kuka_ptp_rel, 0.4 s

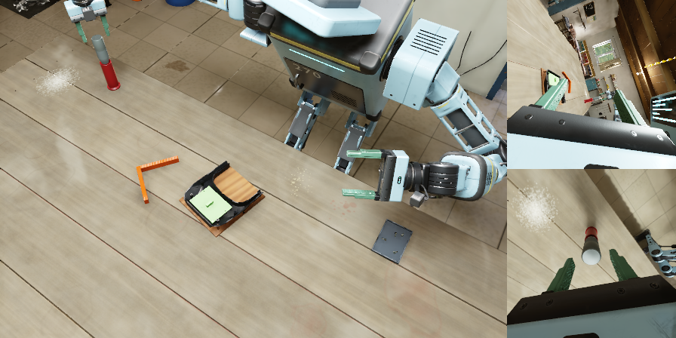R joints 119 93 -70 75 -95 108 100, 349 -710 223, 0 0 -100, -87 50 0, 65. L joints 23 55 16 133 119 -40 -166, 437 238 273, 50 -87 0, -45 -26 85, 86. Torso joints 357. Base. Camera 1036 376 1062, -49 -34 -80, -56 83 -1

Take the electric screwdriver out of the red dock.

R: PTP_REL {A1 -4.03, A2 1.72, A3 -3.58, A4 1.64, A5 2.71, A6 -7.04, A7 0.50}
R: GRIP(54.0)
